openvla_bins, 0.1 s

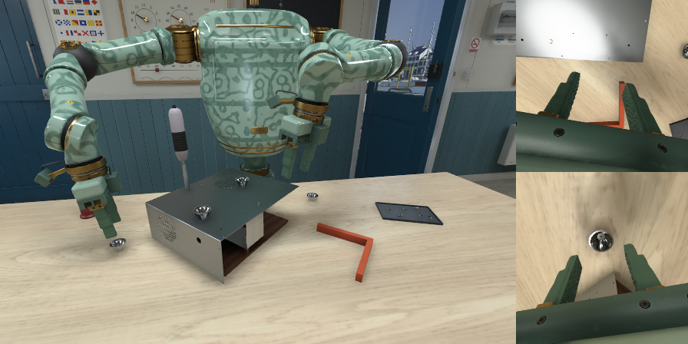R -326 117 540, 13 92 38, -37 -31 88, 54. L 87 -7 547, -13 88 46, 73 -23 64, 54. Base. Camera 364, -1 -94 -35

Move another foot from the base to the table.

129 122 126 128 128 128 125 136 124 131 128 128 128 125 128 128 128
